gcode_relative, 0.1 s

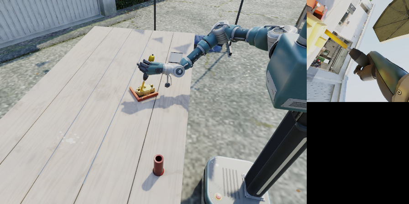R 696 -224 940, 93 -35 11, 32 92 23, 0, tips 9 51 119, 19 38 118, 6 39 72, -10 40 71, -23 38 69. Base. Camera 423 677 1538, 15 -71 -69, -98 -20 -1

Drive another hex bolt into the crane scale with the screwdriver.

G91 G1 X0.1 Y-0.4 Z2.7 A-0.3 B0.3 C-0.1 S0.3
